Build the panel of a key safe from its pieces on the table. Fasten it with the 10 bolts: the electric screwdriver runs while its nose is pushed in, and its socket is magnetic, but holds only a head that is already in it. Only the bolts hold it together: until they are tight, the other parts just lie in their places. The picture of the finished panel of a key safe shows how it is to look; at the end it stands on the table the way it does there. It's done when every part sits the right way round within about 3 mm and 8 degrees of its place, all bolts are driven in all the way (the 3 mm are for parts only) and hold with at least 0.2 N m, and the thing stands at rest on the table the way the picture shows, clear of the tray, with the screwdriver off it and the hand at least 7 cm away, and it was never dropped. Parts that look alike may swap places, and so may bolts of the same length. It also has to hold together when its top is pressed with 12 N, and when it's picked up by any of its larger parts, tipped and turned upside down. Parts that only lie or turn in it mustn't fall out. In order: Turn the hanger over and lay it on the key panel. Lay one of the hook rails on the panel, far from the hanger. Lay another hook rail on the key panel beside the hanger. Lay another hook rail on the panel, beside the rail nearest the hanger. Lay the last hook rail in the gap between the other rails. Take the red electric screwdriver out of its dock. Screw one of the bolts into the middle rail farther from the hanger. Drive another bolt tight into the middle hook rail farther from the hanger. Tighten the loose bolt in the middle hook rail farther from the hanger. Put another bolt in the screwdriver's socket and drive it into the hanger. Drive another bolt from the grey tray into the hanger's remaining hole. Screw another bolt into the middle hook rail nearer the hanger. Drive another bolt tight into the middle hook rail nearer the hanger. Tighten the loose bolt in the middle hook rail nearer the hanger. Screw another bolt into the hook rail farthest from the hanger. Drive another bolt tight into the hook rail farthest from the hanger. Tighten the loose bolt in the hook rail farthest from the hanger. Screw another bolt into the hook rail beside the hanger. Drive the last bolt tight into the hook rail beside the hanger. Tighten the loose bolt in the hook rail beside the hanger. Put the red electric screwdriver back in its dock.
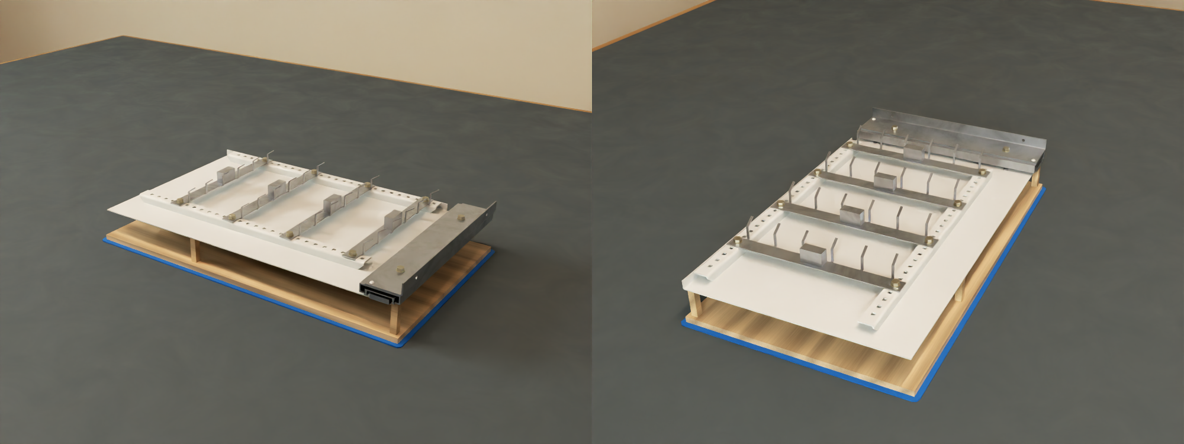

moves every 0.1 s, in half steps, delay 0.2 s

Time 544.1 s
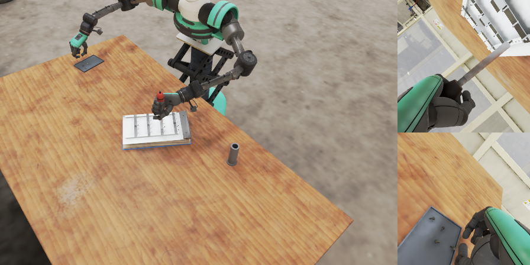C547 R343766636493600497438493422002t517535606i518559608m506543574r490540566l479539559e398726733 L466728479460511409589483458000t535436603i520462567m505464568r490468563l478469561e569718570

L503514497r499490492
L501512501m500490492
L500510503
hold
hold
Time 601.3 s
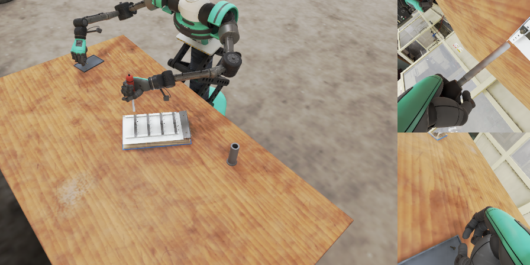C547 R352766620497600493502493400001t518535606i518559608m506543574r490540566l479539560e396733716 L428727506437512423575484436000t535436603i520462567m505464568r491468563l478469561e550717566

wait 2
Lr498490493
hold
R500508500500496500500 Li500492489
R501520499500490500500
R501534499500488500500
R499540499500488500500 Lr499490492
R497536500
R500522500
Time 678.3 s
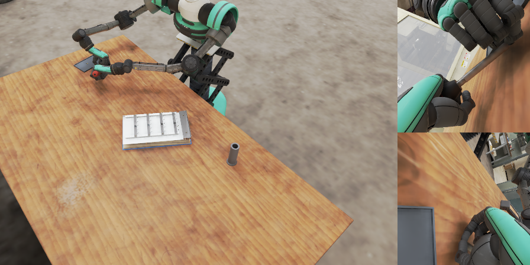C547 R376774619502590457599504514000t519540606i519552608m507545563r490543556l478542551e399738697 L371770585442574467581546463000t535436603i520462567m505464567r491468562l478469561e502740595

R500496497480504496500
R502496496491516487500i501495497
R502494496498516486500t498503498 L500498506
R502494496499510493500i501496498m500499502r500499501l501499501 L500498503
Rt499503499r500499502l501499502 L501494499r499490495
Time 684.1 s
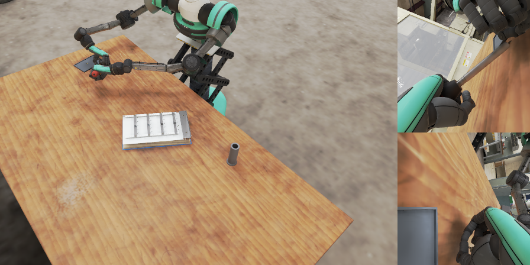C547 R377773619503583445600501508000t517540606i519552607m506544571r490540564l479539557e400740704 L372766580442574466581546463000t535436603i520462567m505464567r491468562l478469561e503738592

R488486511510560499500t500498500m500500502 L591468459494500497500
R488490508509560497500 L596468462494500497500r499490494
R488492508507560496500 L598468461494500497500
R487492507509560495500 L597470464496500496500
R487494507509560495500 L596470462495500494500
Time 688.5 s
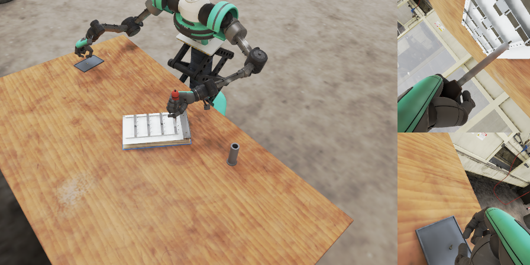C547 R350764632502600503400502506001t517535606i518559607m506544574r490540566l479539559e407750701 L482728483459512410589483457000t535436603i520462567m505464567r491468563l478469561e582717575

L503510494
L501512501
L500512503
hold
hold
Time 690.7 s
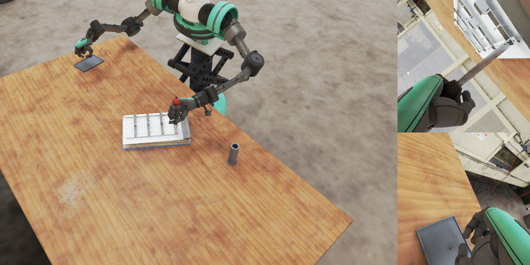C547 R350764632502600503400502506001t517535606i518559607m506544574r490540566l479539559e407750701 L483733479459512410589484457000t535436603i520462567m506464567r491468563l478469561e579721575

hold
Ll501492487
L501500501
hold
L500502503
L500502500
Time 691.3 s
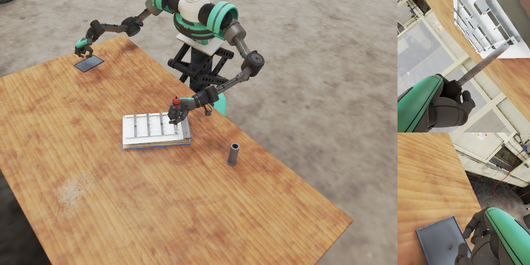C547 R350764632502600503400502506001t517535606i518559607m506544574r490540566l479539559e407750701 L483733479459512410589484457000t535436603i520462567m505464567r491468563l478469561e579721575

L499502499m500490492
L497500497
L499498496
L503498497
L504498499
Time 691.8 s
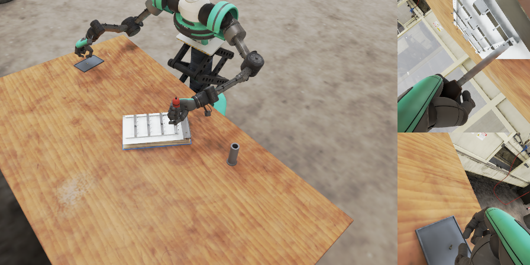C547 R350764632502600503400502506001t517535606i518559607m506544574r490540566l479539559e407750701 L483734479459513410589484457000t535436603i520462567m505464567r491468563l478469561e579722575

L506500503
L504500504
L501500504i500492488
L500500506
L498500504
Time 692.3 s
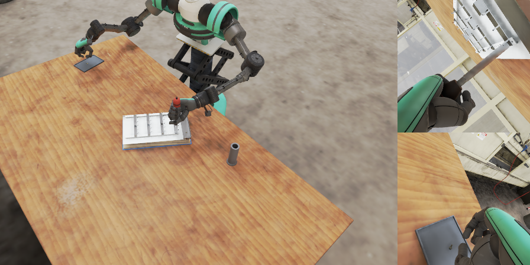C547 R350764632502600503400502506001t517535606i518559607m506544574r490540566l479539559e407750701 L483734479459512410589484458000t535436603i520462567m506464567r491468563l478469561e579722575

L497500503
L496500501
L496500498l500492488
L497500497
L500500497
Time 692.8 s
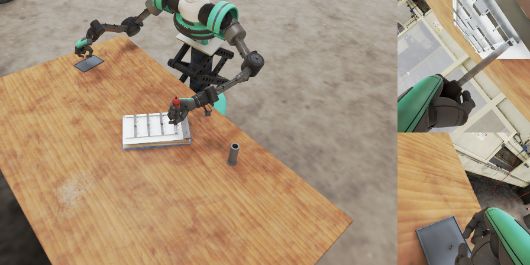C547 R350764632502600503400502506001t517535606i518559607m506544574r490540566l479539559e407750701 L483734479459512410589483458000t535436603i520462567m506464567r491468563l478469561e579722575

L503500497
L504500499
L504500502
L503500503i501492489
L501500504
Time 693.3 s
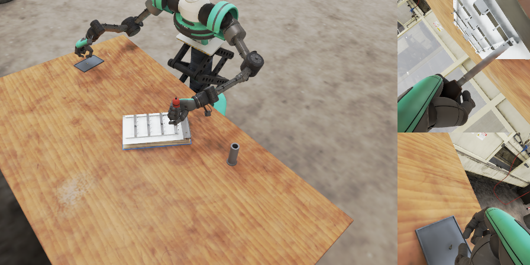C547 R350764632502600503400502506001t517535606i518559607m506544574r490540566l479539559e407750701 L483734479459513410589484457000t535436603i520462567m505464567r491468563l478469561e579722575

hold
L500500503
L499500501
L497500500
hold
L499500499
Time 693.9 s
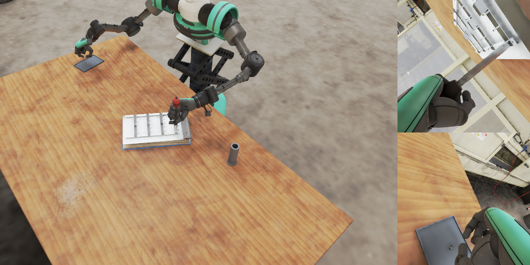C547 R350764632502600503400502506001t517535606i518559607m506544574r490540566l479539559e407750701 L483734479459512410589484458000t535436603i520462567m505464567r491468563l478469561e579722575

hold
L501498499
hold
L501498501
Lr498490494
hold
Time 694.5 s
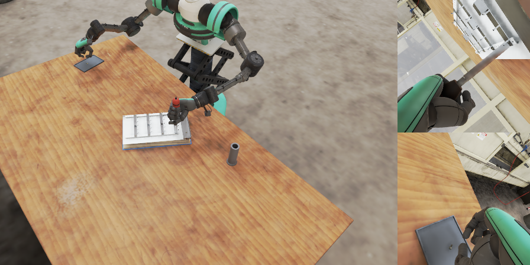C547 R350764632502600503400502506001t517535606i518559607m506544574r490540566l479539559e407750701 L483734479459513410589484457000t535436603i520462567m506464567r491468563l478469561e579722575

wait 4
L501502501
L501506501
L500508500
L500512500
L500512500
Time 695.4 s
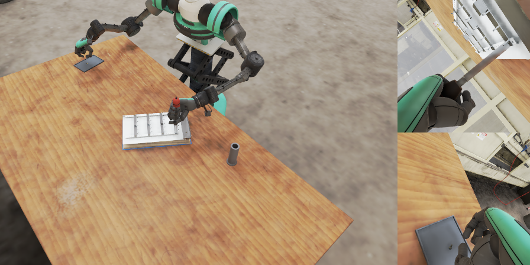C547 R350764632502600503400502506001t517535606i518559607m506544574r490540566l479539559e407750701 L483734479459512410589484457000t535436603i520462567m505464567r490468562l478469561e579722575

L500512500l501491488
Lr499489495
hold
hold
L500510500
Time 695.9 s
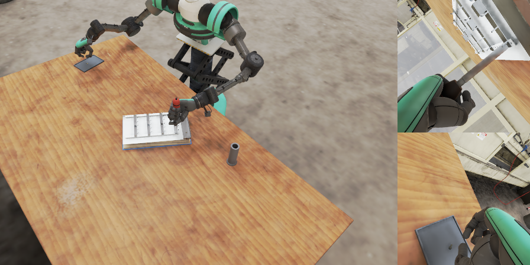C547 R350764632502600503400502506001t517535606i518559607m506544574r490540566l479539559e407750701 L483735479459513410589484457000t535436603i520462567m505464567r491467563l478469561e579723575

Lr499490494
hold
hold
L500508500
L500504500
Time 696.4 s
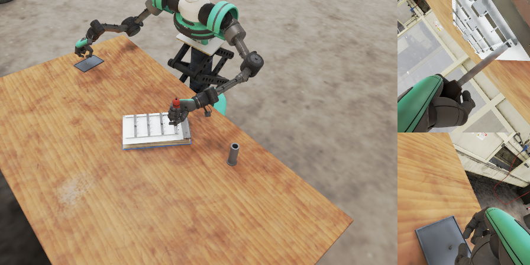C547 R350764632502600503400502506001t517535606i518559607m506544574r490540566l479539559e407750701 L483735479459513410589484457000t535436603i520462567m505464567r491467563l478469561e579723575

L500500500i500492489l500492488
L499500501
hold
hold
hold
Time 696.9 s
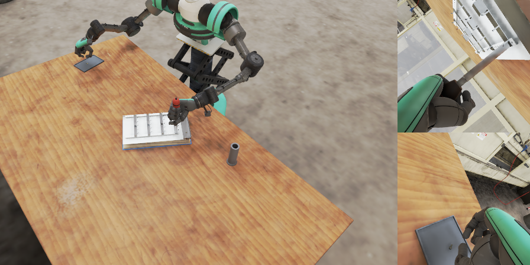C547 R350764632502600503400502506001t517535606i518559607m506544574r490540566l479539559e407750701 L483734479459513410589484457000t535436603i520462567m505464567r491467563l478469561e579722575

hold
L500500500
L500494500e503492500
L500488500
L501480501i501492489
L501472501
L501472501
L501474499
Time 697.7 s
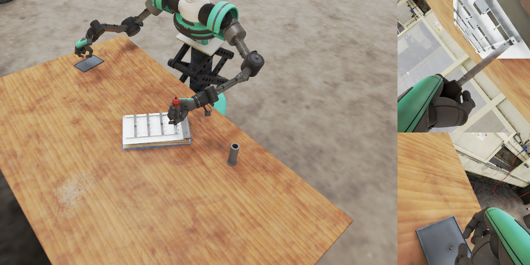C547 R350764632502600503400502506001t517535606i518559607m506544574r490540566l479539559e407750701 L483733479459512410589484457000t535436603i520462567m505464567r491467563l478469561e579721575

L501474499
L500482500
Ll500492487
hold
Lr498490493
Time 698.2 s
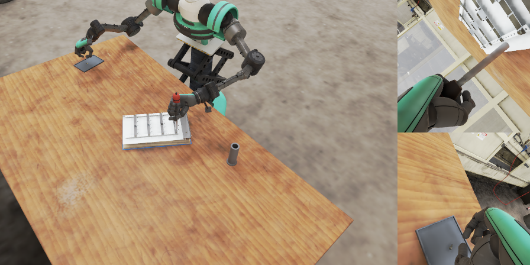C547 R350764632502600503400502506001t517535606i518559607m506544574r490540566l479539559e407750701 L483727479459512410589484457000t535436603i520462567m505464567r491467563l478469561e579719574

hold
hold
Lr499490494
hold
L501498501
hold
hold
hold
Lr498490495
hold
hold
hold
hold
Ll501492488
hold
hold
Lr499490494
hold
hold
hold
hold
hold
Li500492489
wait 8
R500498500t500505500i500496500 Lr499489495
R501496499 Li501492489
R500506494i500495500
R499526487i500495500
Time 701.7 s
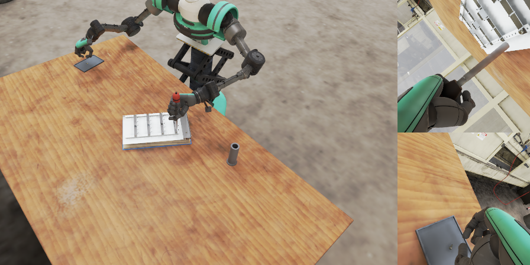C547 R350764632502600503400502506001t517535606i518558608m506544574r490540566l479539559e407750701 L483727479459512410589484457000t535436603i520462567m505464567r491468563l478469561e579719574

R498542486t500502500
R499546490t500503500i500497500 Lr499490493
R499536496t500504500
R500524497t501501498i501497498 Lm499489493
R500512500t501504497i501494497m500500497r500500497l500500498
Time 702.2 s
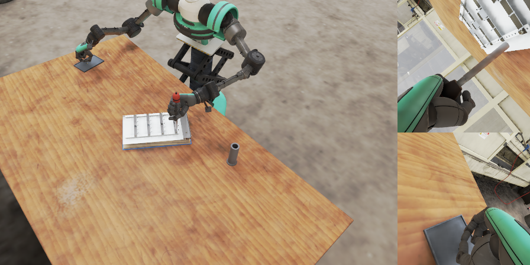C547 R350771629502600503400502506000t517540607i519553608m506543574r490540566l479539559e409751700 L483727479459512410589484457000t535436603i520462567m506464567r491467564l478469561e579719574

Rt501505496i502492495
Ri501493496m500500497r500500497l501500497
Rm500500497r500500497l501501497 Lm500490492r498491493
R500500500m500500497r500500497 Ll500492488
R501500501m500500497r500500497l500500498 Lr498491492
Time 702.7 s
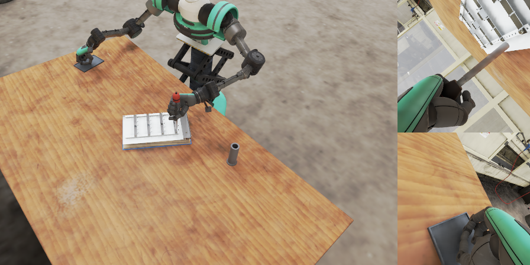C547 R350774629502600503400502506000t518541606i520551608m506543571r490540563l479539557e410752700 L483727479459512410589484457000t535436603i520462567m505463568r491467564l478469561e579719574

R501500507m500500497r500500497l500500498
R500498511m500500497l500500498
R500498514m500500497r500501497l500501498 Lr499490494
R501500516m500500497l500501498
R501500516
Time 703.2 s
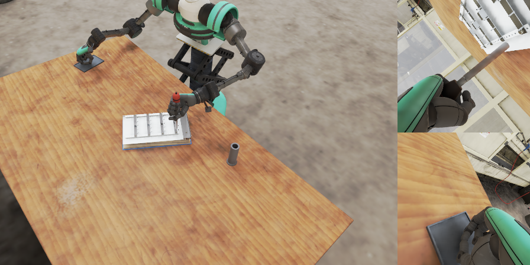C547 R350774630502600503400502506000t517540606i519551608m506544567r490540559l479540553e410753701 L483727479459512410589484457000t535436603i520462567m505464567r490468562l478469561e579719574

R499500517m500501498r500501499l500501499
R501498516l500501499
R504498516m500501499r499501499
R502498514r499501499
R500500514r499501499
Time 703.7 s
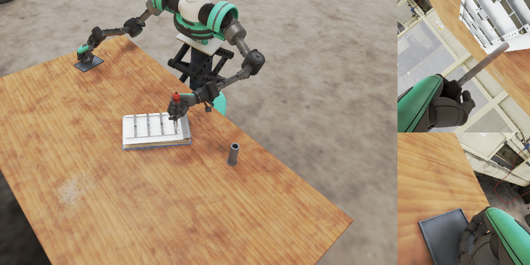C547 R350775634502600503400501506000t517540606i519551608m506544563r490542557l478542551e410753704 L483727479459512410589484457000t535436603i520462567m505464567r491468562l478469561e579719574

R500500514 Lr499490495
R500500511r500501500
hold
R500496500 Li500492489
R501488499t501503498i501497498m500500502r500499502l500499501
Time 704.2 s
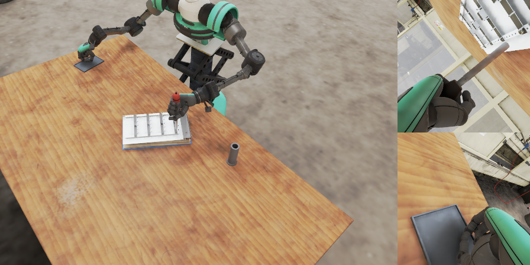C547 R350775637502600503400501506000t517540606i519551608m506545563r490543556l478542551e410754707 L483727479459512410589484457000t535436603i520462567m505464567r491468563l478469561e579719574

R501480499t501498499i500503499m500500505r500499504l501499503
R500472497t500495500i499507500m500498508r500498508l501497506e490486495
R499468496t500495501i499507501m500499508r500499505l501498507
R499466496i499505501m500498505
R500472497m500500503r500500502l500500503 Lr498490494
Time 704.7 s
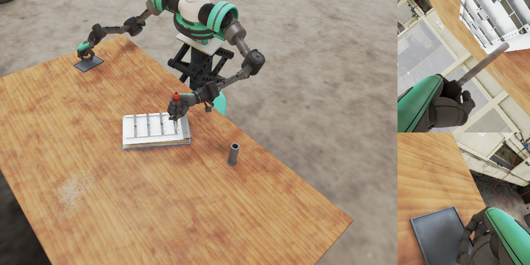C547 R350771637502600503400502506000t518539605i519554607m506544567r490542560l479541554e409752707 L483727479459512410589484457000t535436603i520462567m505464567r491467563l478469561e579719574

R500482497t500499500m500500502r500500502
Rr500500502
Rr500500502
Rr500499501
Li501492489m500490492
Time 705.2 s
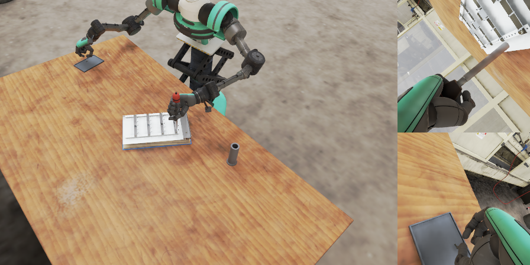C547 R350766636502600503400502506001t517535606i518559608m506543574r490541565l479539559e408750705 L483727479459512410589484457000t535436603i520462567m505464567r490468563l478469561e579718574

Ll501492487
hold
hold
Lr499490494
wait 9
Ll500492488
Lm499490492
hold
hold
hold
hold
hold
hold
hold
hold
R500502503501506501500
R498508504501514504500
R500514506501524507500 Lm500490492
R498520507501534510500
R498528507503536509500
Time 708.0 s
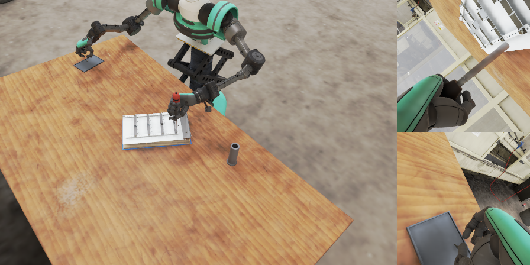C547 R350767636500600503401500513001t517535606i518559608m506543574r490540566l479539559e408751704 L483727479459512410589484457000t535436603i520462567m505464567r491468563l478469561e579718574

R498532507503532509500
R498530504503522506500
R500522503
R500512500
hold
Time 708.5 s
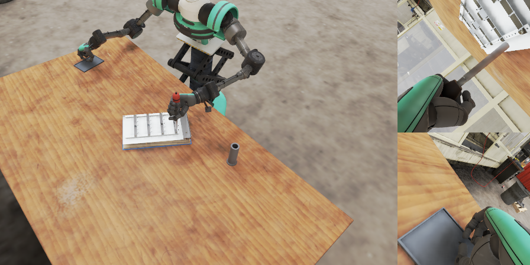C547 R349774637495600506407493537001t517535606i518559608m506543574r490540566l479539559e411753700 L483727479459512410589484457000t535436603i520462567m505464567r491468563l478469561e579718574

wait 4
R500500503
hold
R500502503 Lr499490495l501492488
hold
hold
Rt500504501i501495500
hold
Rt500504500i501495499
Ri500495499 Li500492490r498490493
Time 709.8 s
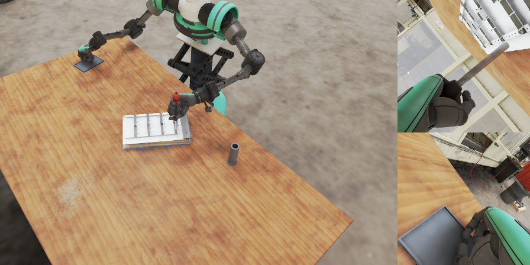C547 R349775638495600506407493537001t518535606i518559608m506543574r490540566l479539559e411753700 L483727479459512410589484457000t535436603i520462567m505464567r491467563l478469561e579718574

R499502501
Rt500503500
Rt500500499i500499499
Rt500501498i500498498m500500498r500501498l500500498
Rm500500497r500500497
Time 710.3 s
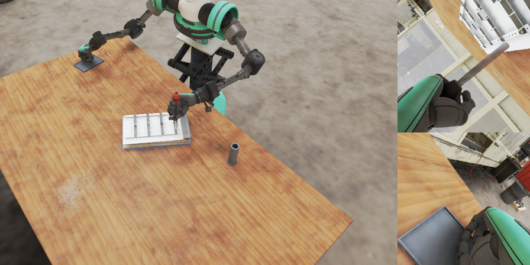C547 R349775638495600506407493537000t517539606i519552608m506543574r490540566l479539559e411753700 L483727479459512410589484457000t535436603i520462567m505464567r490467564l478469561e579718574

Rt500502499i500497499m500500497l501500497
Rm500500497r500500497 Lr499491492
Rm500500497r500500497l501500498
Rm500500497l500500498
Rm500500497r500501498
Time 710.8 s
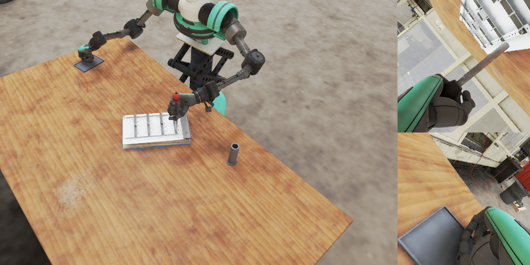C547 R349775638495600506407493537000t517539606i519552607m507543571r490540563l479539557e411753700 L483727479459512410589484457000t535436603i520462567m505464567r490467563l478469561e579718574

Rm500501498l500501499 Li501492489
Rt501503499l500501499
Rr500501499 Lr499490494
Ll500492488
hold
R500500500
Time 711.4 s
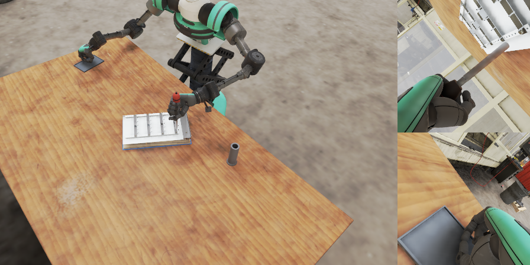C547 R349775638495600506407493537000t518539606i519552608m507544567r490541560l479540554e411753700 L483727479459512410589484457000t535436603i520462567m505464567r491468562l478469561e579718574

R500496500
R500490500
R500482500
R501476501
R500472503
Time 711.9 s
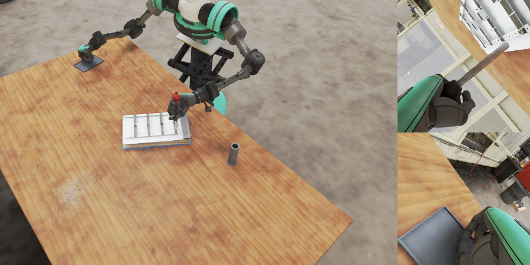C547 R349775638495600506407493537000t518539606i519552608m507544567r490542559l479540554e411753700 L483727479459512410589484457000t535436603i520462567m505464567r491468562l478469561e579718574

R500468503
R499466501 Lr498490495
R500470500
R501480501
hold
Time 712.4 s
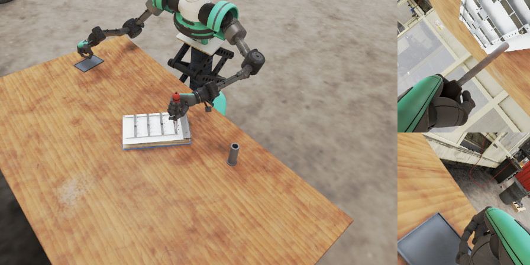C547 R349768638495600506407493537000t518539606i519552608m507544567r490542559l479540554e409751699 L483727479459512410589484457000t535436603i520462567m505464567r491468562l478469561e579718574

Li500492489
Lr499490494
hold
hold
R500498500
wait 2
Ri501497498
hold
Li501492489
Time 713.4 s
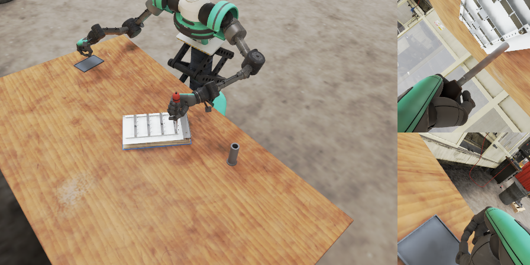C547 R349765638495600506407493537000t518539606i519552608m507544567r490542559l479540554e409751698 L483727479459512410589484457000t535436603i520462567m505464567r491467563l478469561e579718574

hold
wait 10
Ll501492487
R500500500500498500500
R503500497501488499500 L499492501
R507502496501474499500 L497486503503500500500
